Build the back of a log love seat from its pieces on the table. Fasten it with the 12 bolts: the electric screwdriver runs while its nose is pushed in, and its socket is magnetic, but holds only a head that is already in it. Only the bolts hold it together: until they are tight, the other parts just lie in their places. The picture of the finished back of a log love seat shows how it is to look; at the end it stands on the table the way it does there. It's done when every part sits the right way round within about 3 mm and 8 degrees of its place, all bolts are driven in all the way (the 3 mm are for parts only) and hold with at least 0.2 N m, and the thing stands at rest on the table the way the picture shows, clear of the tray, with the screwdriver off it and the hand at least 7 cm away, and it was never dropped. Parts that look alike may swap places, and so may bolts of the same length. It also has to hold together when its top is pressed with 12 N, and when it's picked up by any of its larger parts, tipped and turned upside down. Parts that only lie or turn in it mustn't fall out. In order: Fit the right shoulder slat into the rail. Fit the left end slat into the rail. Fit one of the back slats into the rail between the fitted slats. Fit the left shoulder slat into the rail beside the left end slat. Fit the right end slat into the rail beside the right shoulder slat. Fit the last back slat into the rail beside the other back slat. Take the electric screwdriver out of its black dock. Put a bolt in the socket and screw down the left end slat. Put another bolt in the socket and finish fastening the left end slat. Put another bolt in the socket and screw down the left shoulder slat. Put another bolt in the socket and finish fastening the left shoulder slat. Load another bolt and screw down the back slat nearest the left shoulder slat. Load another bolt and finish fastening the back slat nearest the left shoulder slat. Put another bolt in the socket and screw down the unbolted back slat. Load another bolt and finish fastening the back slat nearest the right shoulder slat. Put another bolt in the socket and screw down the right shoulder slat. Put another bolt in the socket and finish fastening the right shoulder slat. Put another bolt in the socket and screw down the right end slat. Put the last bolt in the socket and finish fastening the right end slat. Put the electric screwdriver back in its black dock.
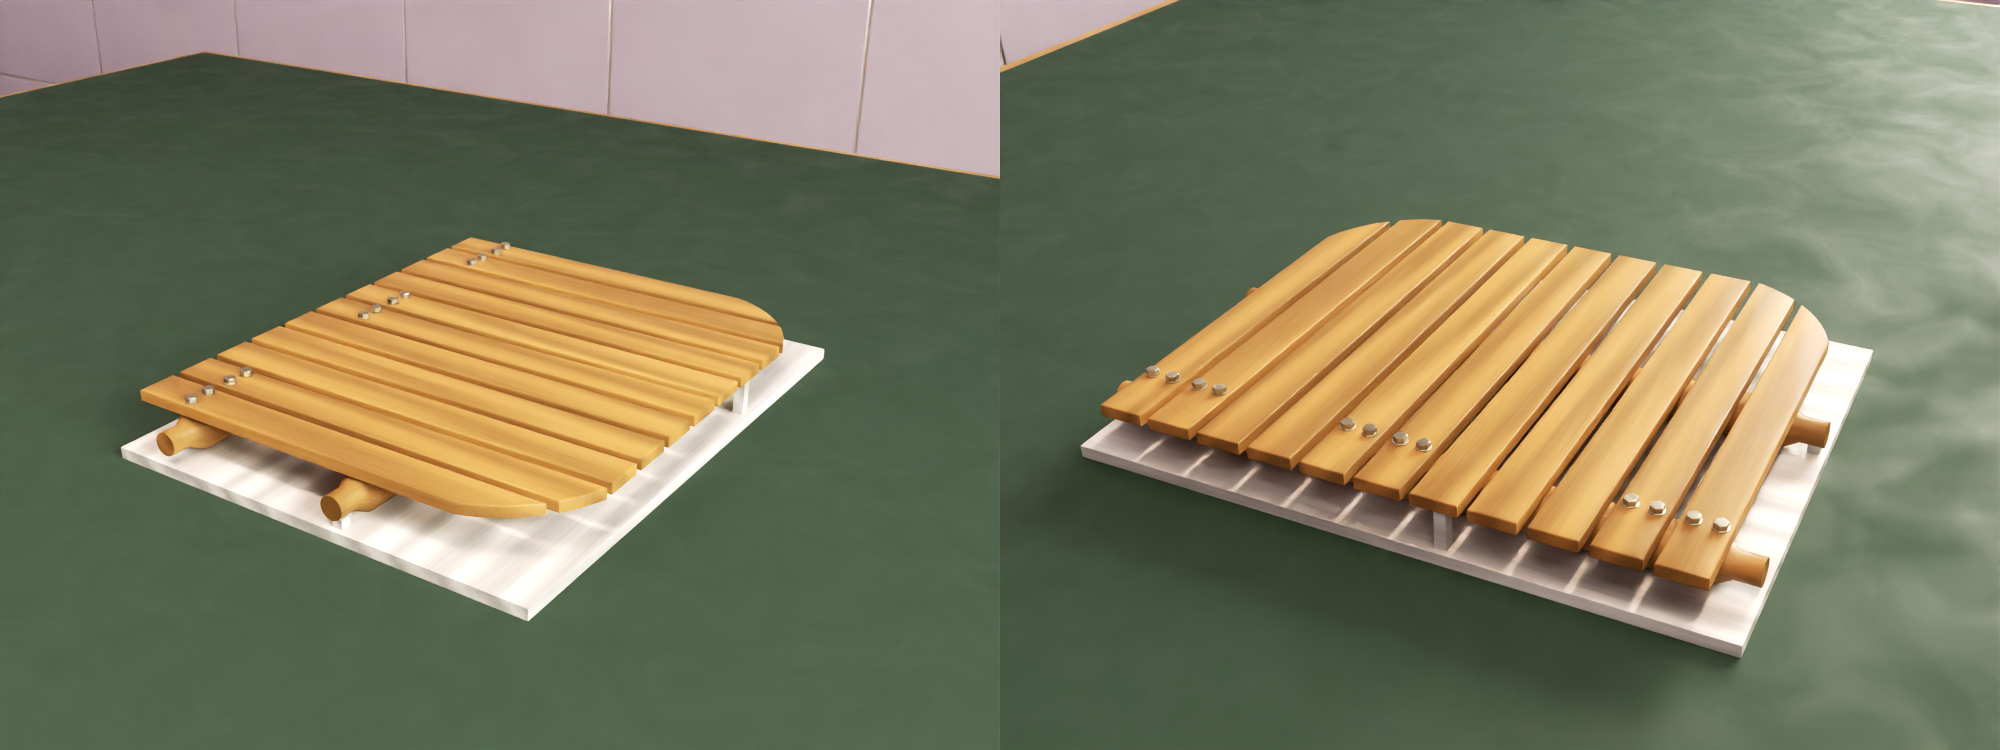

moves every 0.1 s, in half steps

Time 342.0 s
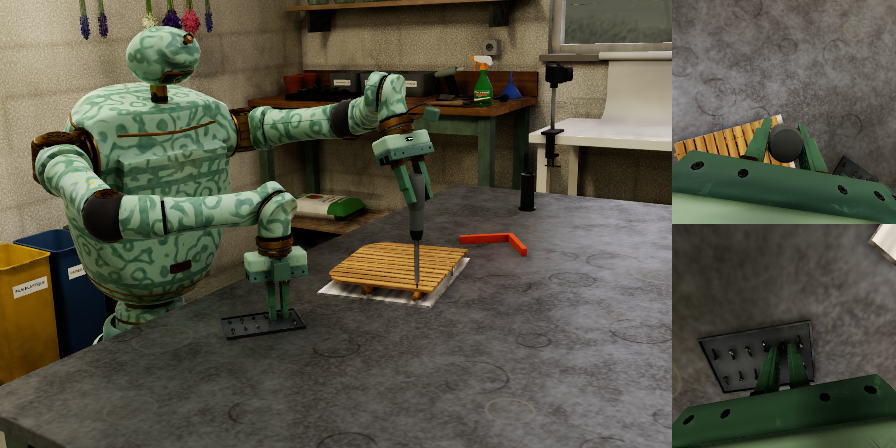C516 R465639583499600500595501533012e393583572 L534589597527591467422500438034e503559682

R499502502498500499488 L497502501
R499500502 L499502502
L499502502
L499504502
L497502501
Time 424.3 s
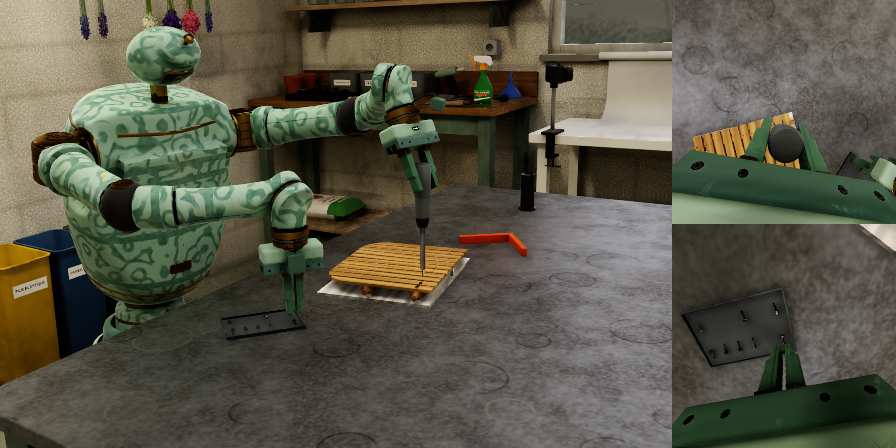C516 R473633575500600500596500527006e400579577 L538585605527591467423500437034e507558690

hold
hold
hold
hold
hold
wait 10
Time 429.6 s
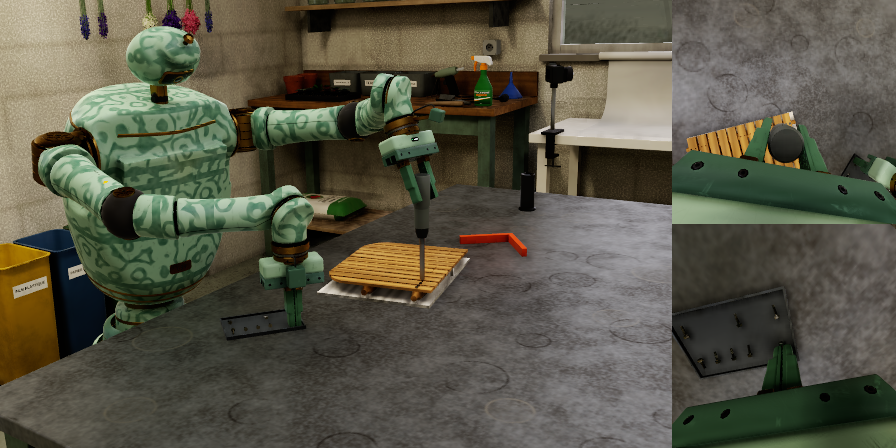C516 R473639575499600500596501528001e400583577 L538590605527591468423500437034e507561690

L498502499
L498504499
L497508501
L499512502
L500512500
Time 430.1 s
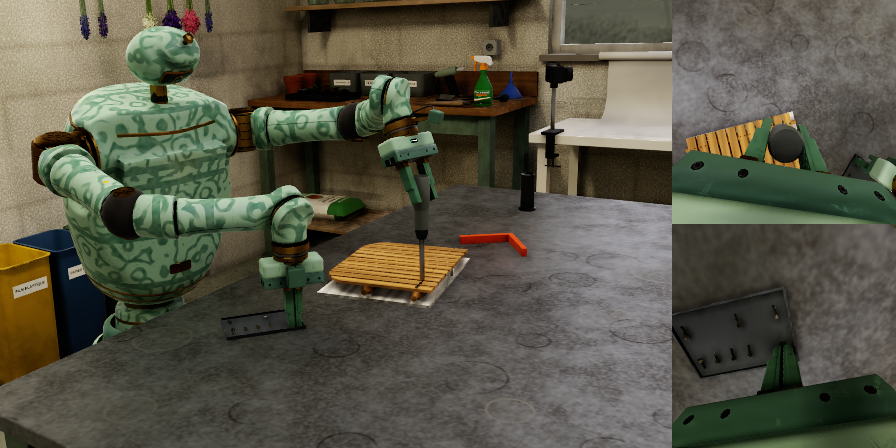C516 R473639575499600500596501528001e400583577 L537591605527590467423501437034e508562691

L498510499
L498510499
hold
L500510500
L500510500
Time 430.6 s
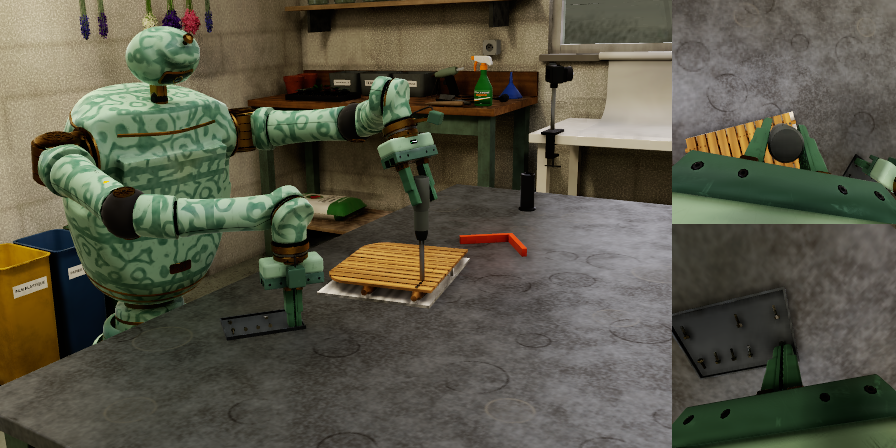C516 R473639575499600500596501528001e400583577 L537591605528590467423501437034e508562691

hold
L500510500
hold
L500510500
L500512500
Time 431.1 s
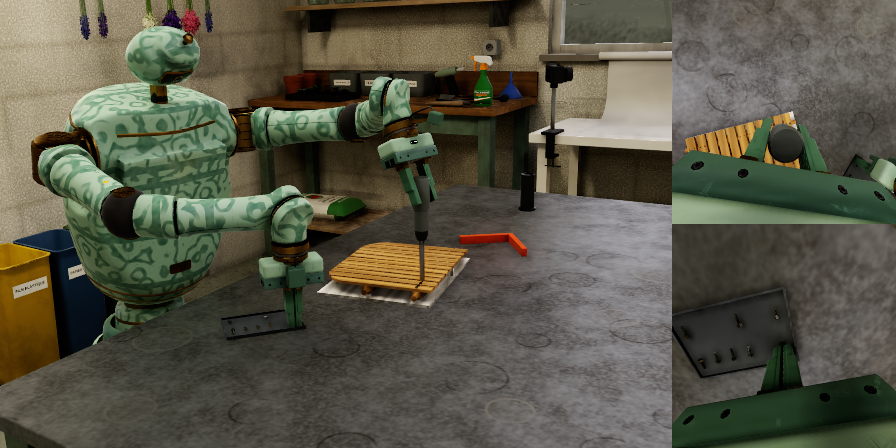C516 R473639575500600500596501528001e400583577 L537591605528590467423501437034e508562691

hold
hold
L500512500
hold
L500514500
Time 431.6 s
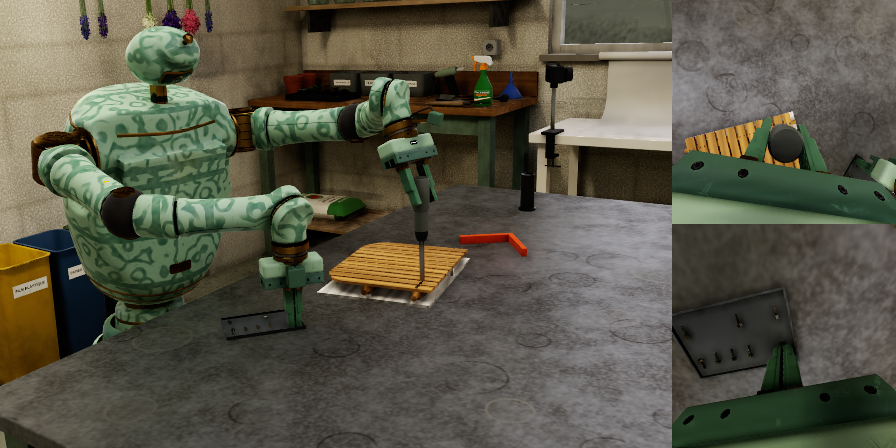C516 R473639575500600500596501528001e400583577 L537592605528590467423501437034e508562691

hold
hold
L501514498
hold
hold
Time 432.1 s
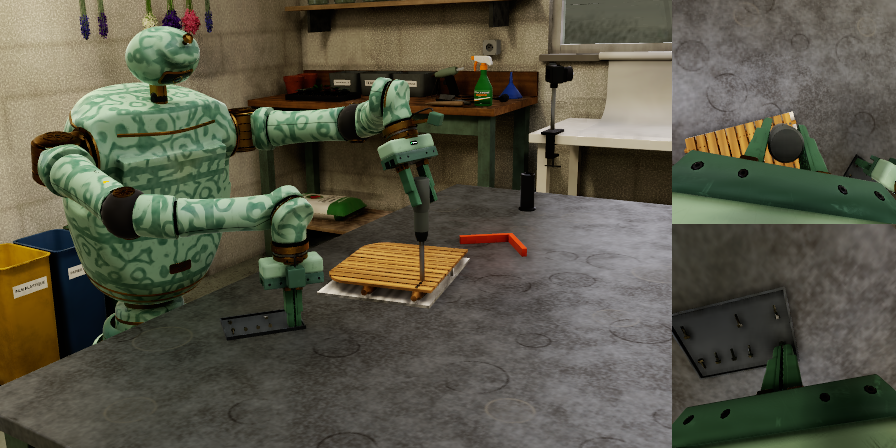C516 R473639575500600500596501528001e400583577 L537592605528590467423501437034e508562691

hold
hold
hold
hold
hold
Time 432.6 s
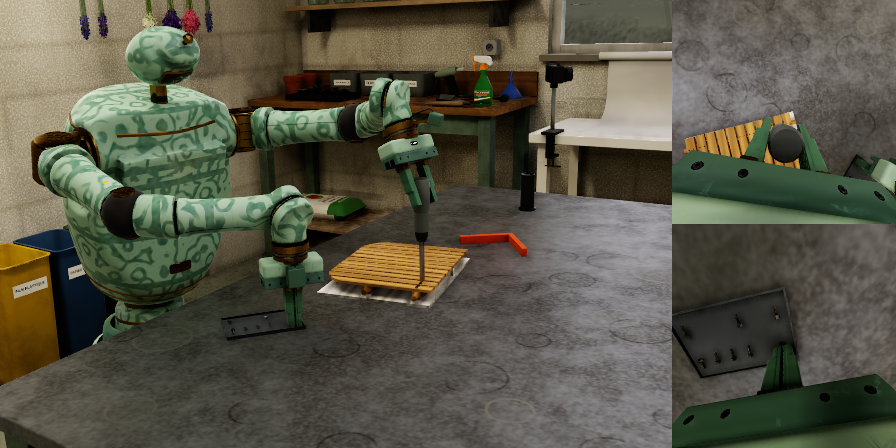C516 R473639575500600500596501528001e400583577 L537592605528590467423501437034e508562691

hold
hold
hold
hold
hold
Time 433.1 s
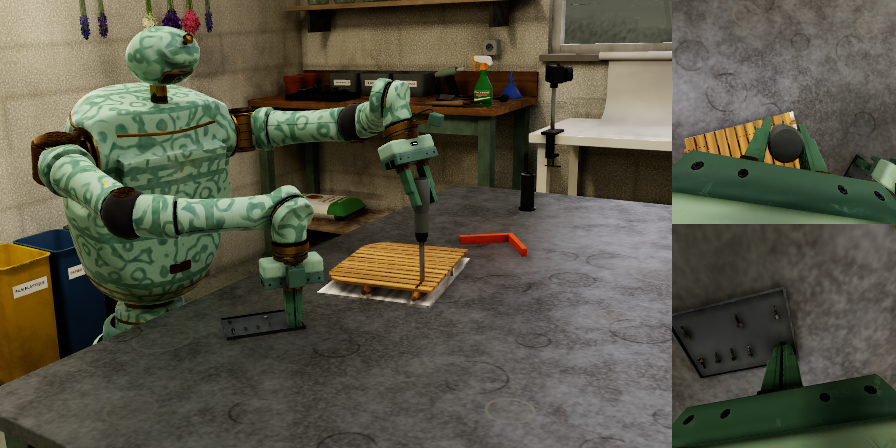C516 R473639575500600500596501528001e400583577 L537592605528590467423501437034e508562691

hold
hold
hold
hold
hold
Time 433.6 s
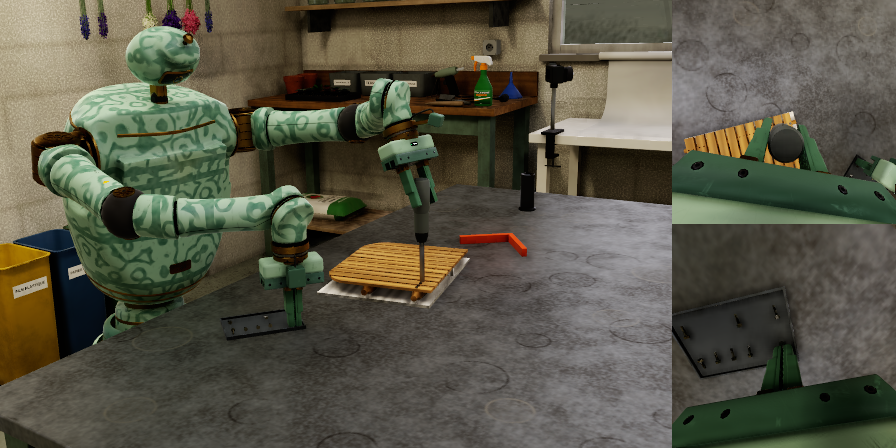C516 R473639575500600500596501528001e400583577 L537592605527590468423501437034e508562691

hold
hold
L498510499
hold
hold
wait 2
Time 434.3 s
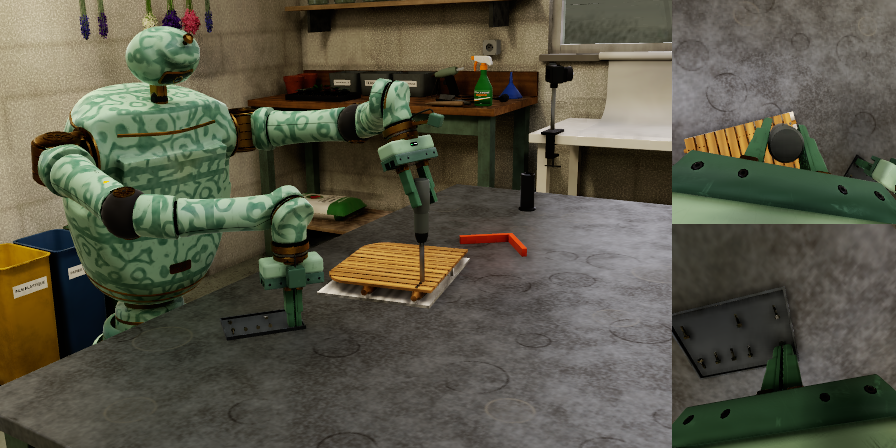C516 R473639575500600500596501528001e400583577 L537592605528590468423501437034e508562691

L500506500499498502500
L500500500499496502500
L500492500499494502500
L500482500
L499478502
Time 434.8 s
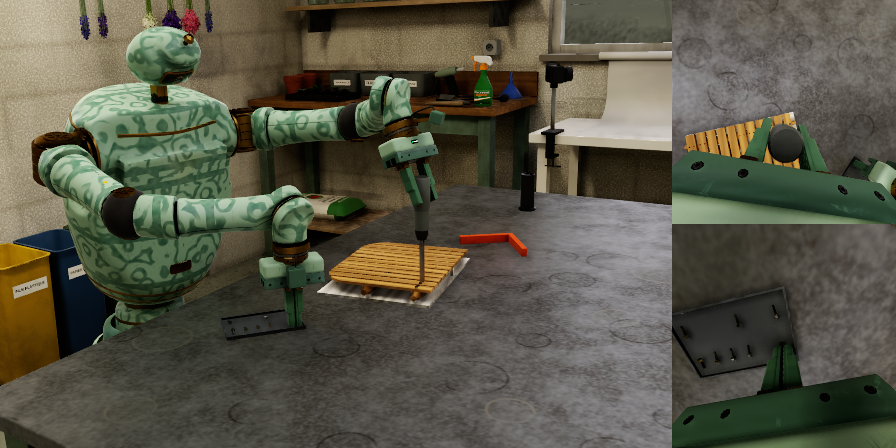C516 R473639575499600500596501528001e400583577 L538590605528591468425500434034e508561690

L497478501
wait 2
L499496502
hold
R499494502
R499484502
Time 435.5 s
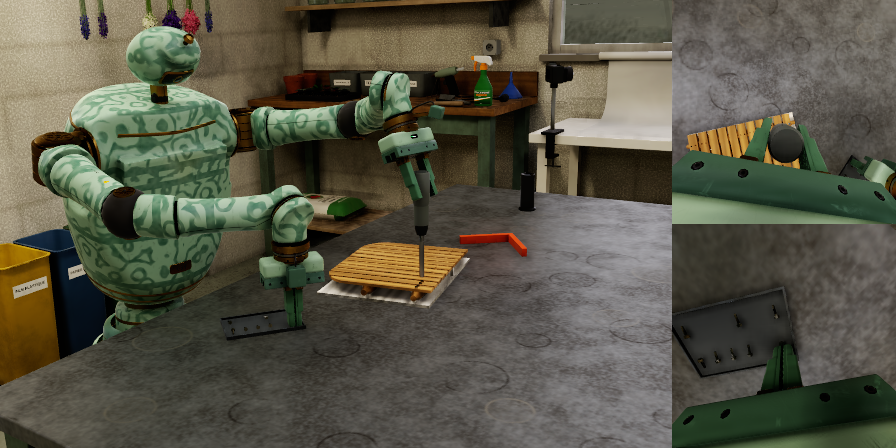C516 R473639575499600500596501528001e400583577 L537589605528591468425500434034e507560690

R499464502501502498500
R499448502504502498500
R502448508508508493500
R510456519519516488500
R517470530531524481500
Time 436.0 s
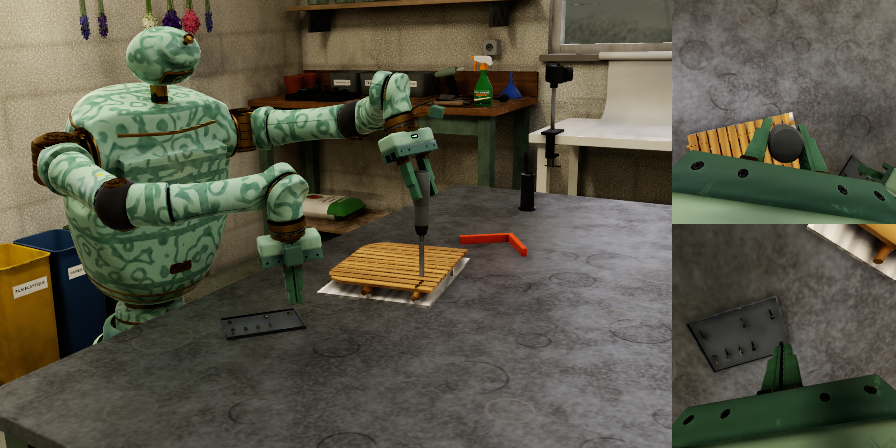C516 R474628577507599509598492520001e398578575 L538589605528591468425500434034e507560690

R520480537543532474500
R524484543551536471500
R525480544557538473500
R527478545562538475500
R526476547566536477500
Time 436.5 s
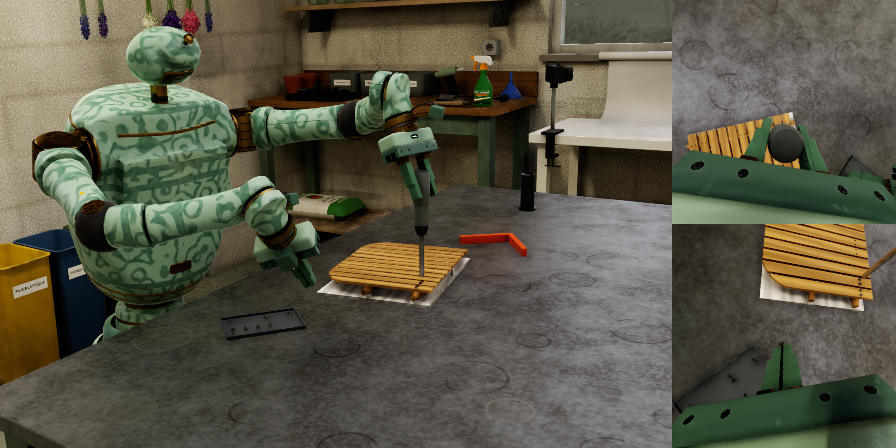C516 R481623588537581546593470478001e390587571 L538589605528591468425500434034e507560690

R524476546566532480500
R524476543568528481500
R523474541571526485500
R521474540573522489500
R518476538568516490500
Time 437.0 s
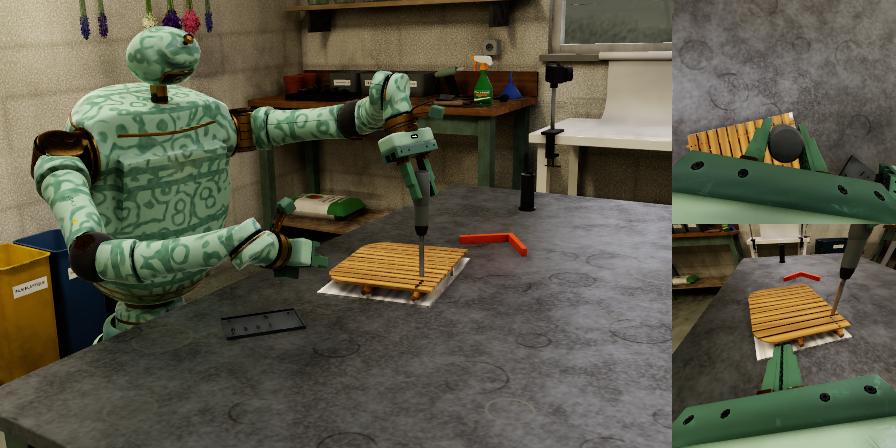C516 R487617599559537572580485442001e384602574 L537589605528591468425500434034e507560690

R515478531560512491500
R510482522545508493500
R507488516530504496500
R504494509515500497500
hold
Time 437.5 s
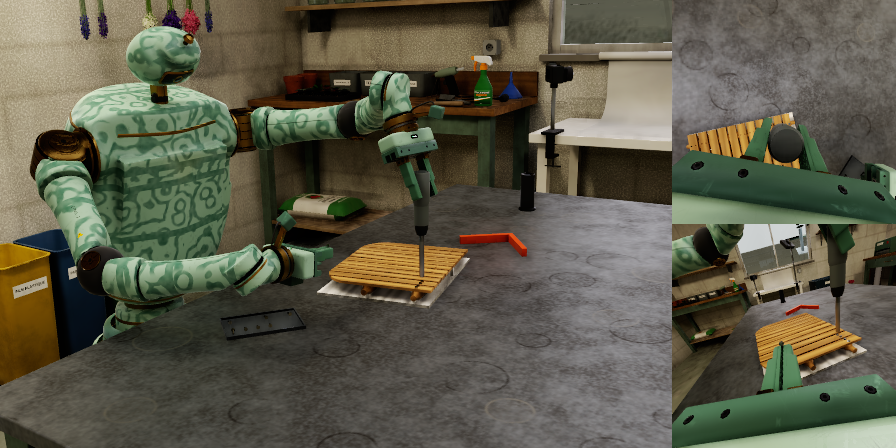C516 R489614603563511577577500436001e384611580 L537589605528591468425500434034e507560690

hold
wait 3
L499492502
L497484501
L491468500500502500500
L483452497500504500500
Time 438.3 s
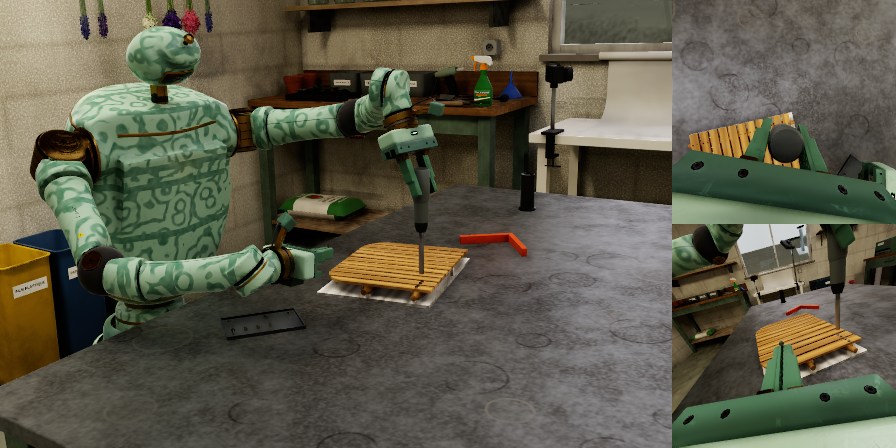C516 R489614603563512577577500436001e385611580 L537586605528591468424500435034e507559690

L470446497500506500500
L456448496500508500500
L441454494500514500500
L429458492500516500500
L420460491500518500500
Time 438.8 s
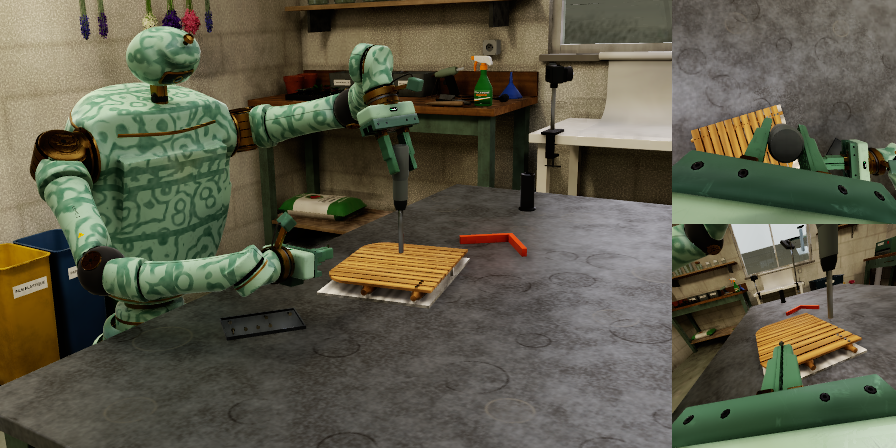C516 R489614603563512577577500436001e385611580 L525574604525591466419500442034e505552689

L417458492500518500500
L411460491500518500500
L401462488500518500500
L399468487500516500500
L405474490500512500500
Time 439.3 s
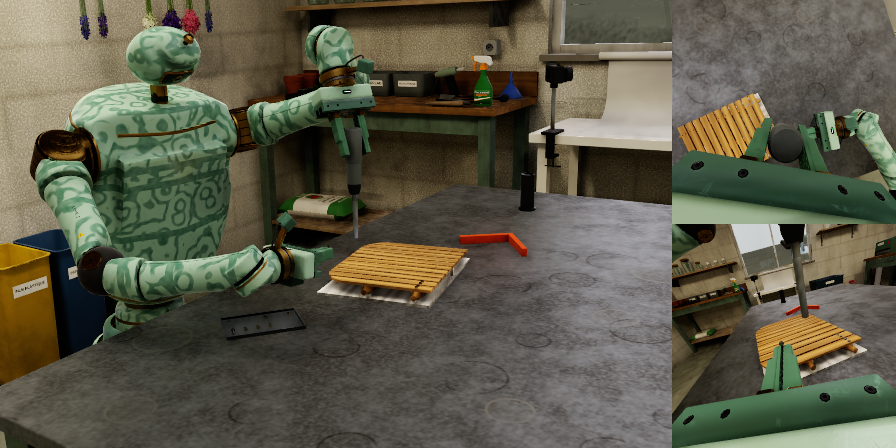C516 R489614603563511577577500436001e385611580 L502565601519591462411500455034e502546686

R499498502 L425484494500508500500
L450492499
L475494500
L490496501
hold
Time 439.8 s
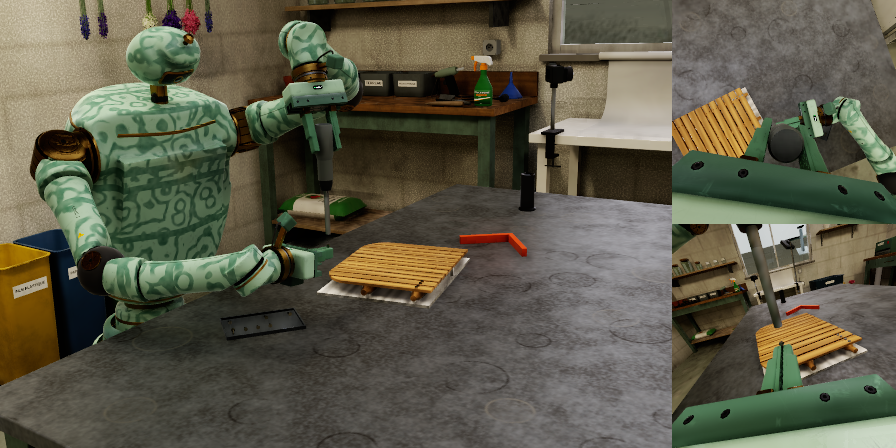C516 R489614603563512577577500436001e385611580 L490563600518591462409500458034e500542684

hold
hold
hold
hold
hold
L497496501500502500500
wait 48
R499496502
R500488500
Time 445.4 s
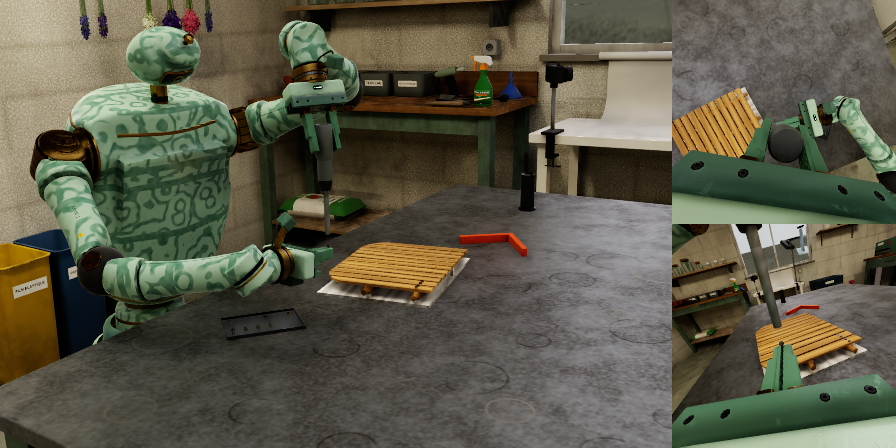C516 R489614603563512577577500436001e385611580 L490563600518591462409500459034e500542684

R501480498
R500478500
R499482502
R497486501
R497488501
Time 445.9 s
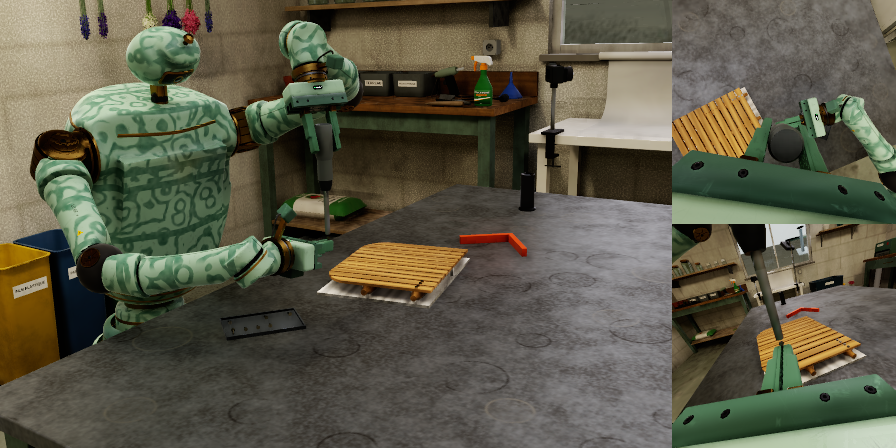C516 R490609603563512577577500436001e385609579 L490563600518591462409500459034e500542684

R499490502
R499490502
R499488502
R499486502 L499498502
R499484502
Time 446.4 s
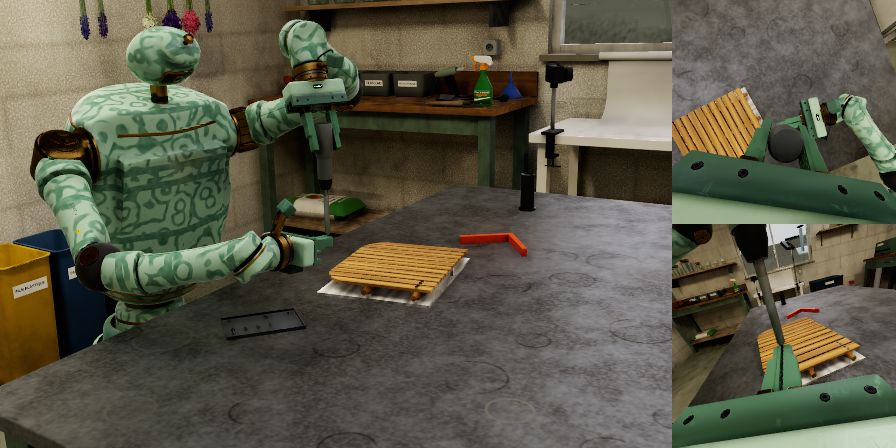C516 R490607603563512577577500436001e385608578 L490562600518591462409500459034e500542684

R499482502
R499482502
R499484502
R499486502504500498500
hold
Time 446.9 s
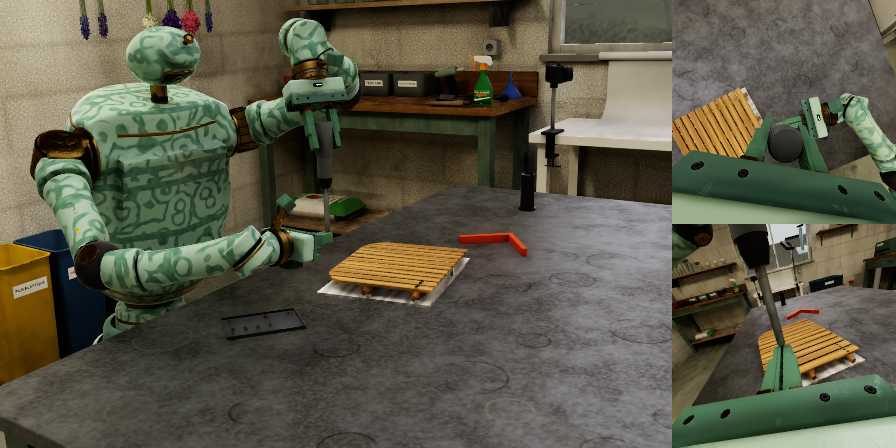C516 R490606602563512576577500436002e385607578 L490562600517590461409500459033e500542684

R499496502
R497502501
R497502501
R497502501
hold
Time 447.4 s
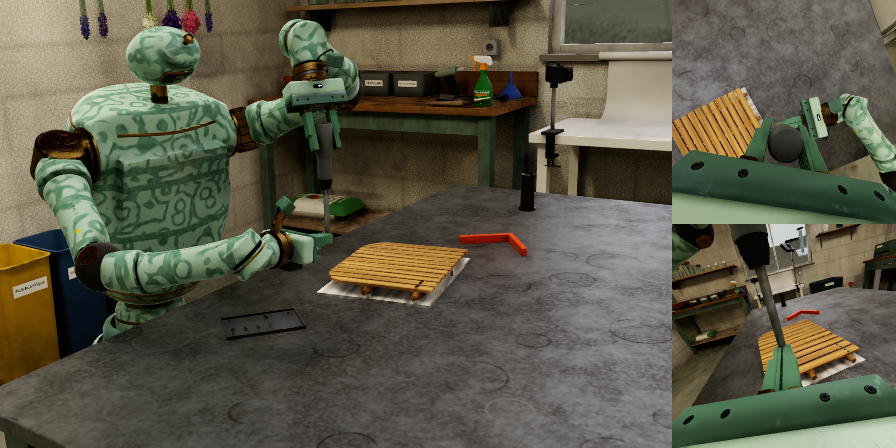C516 R489606602563511576577500436001e385608578 L490562600517591461409500459034e500542684

hold
hold
hold
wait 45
R500496500500500500514
R500496500500500500512
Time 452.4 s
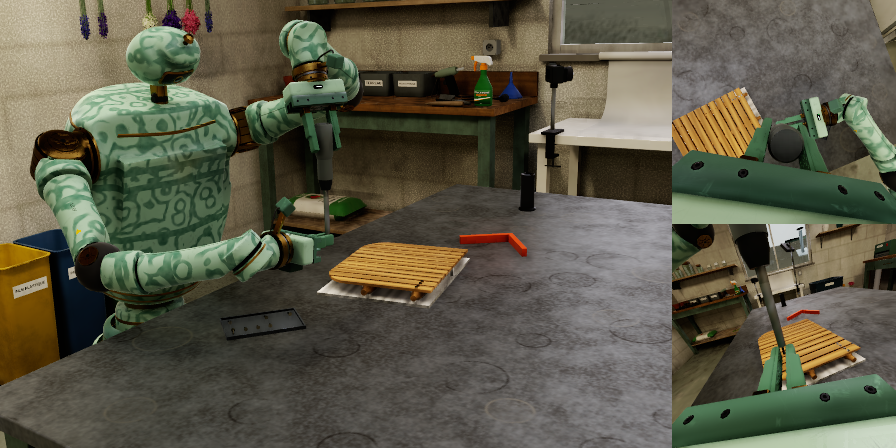C516 R490606602563511577577500436015e385608578 L490563600517591462409500459034e500542684

hold
hold
R497500501
R493502496498500499500
R485502489495500497503
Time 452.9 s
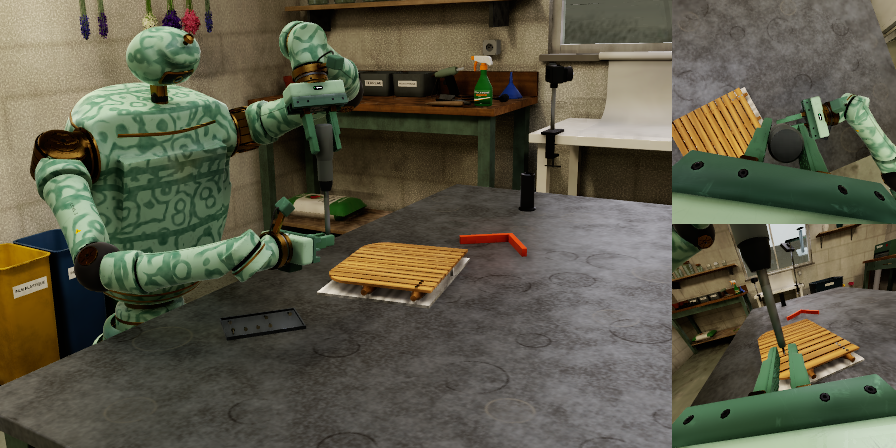C516 R489607602563512576577500436013e384608578 L490563600518591462409500459034e500542684

R474506476484498491500
R466510467469494482497
R467516470451488470500 L502496504500498500500
R471518479435484461493 L509498508
R474520485423478457500 L528504516500496500500
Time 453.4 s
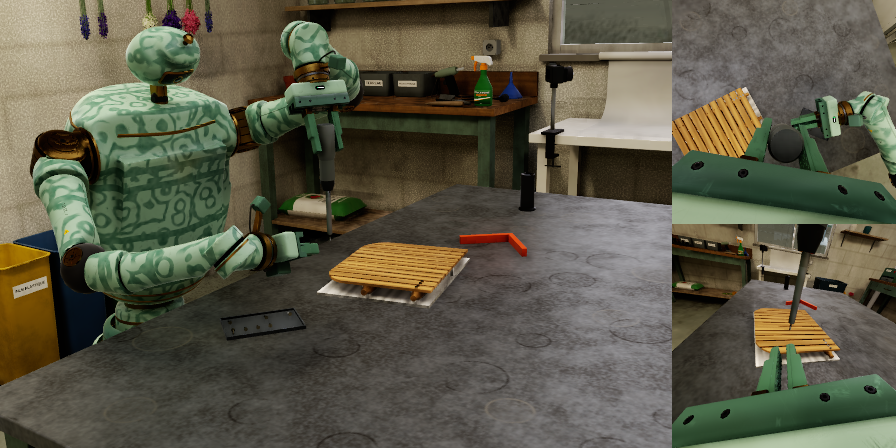C516 R481610595561527574577458452009e379608575 L492563600518591462409500458034e500542685

R472522484420472455500 L549510523500494500500
R474522485422466456500 L573518530500490500500
R474520485422462458500 L589522534500486500500
R472520484424456459500 L597524539500486500500
R471520481425452462500 L601522541500486500500
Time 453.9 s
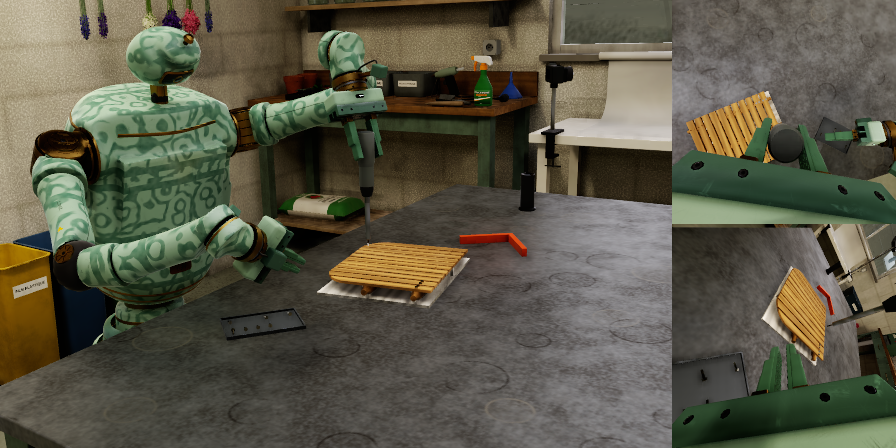C516 R474616590554554565555420522009e377605573 L513569608521591464414500449034e506548693

R471522481428446464500 L598520542500486500500
R470522483429442467500 L598522542500484500500
R469520485433438469500 L596532541500484500500
R470520483433436471500 L593544539500486500500
R471520481438432476500 L574548532500490500500
